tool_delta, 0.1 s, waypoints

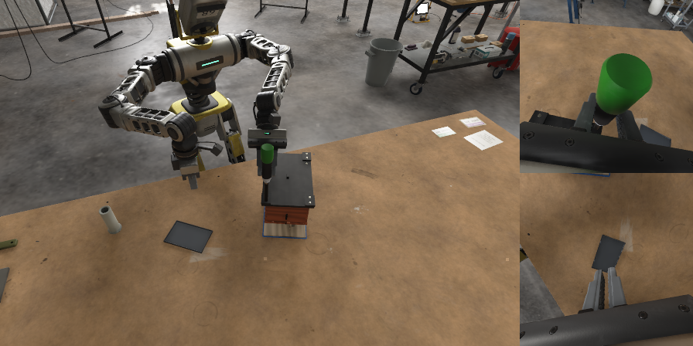R -198 688 646, 0 100 0, 25 0 -97, 8. L 21 632 639, -2 61 -80, -100 0 3, 29. Base. Camera 960, 0 71 71, 100 0 0

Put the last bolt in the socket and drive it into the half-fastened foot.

R500500500500500500501 L497500504500499500471 B500500500
